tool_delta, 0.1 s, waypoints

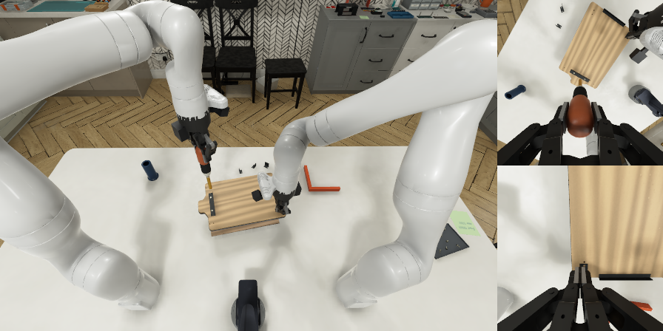R 106 689 381, 0 100 0, -20 0 98, 1. L -128 457 424, 0 100 0, 66 0 -75, 34. Camera 1581, 0 77 63, 100 0 0

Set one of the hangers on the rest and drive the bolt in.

R501501509501497500499 L500500499500501500466
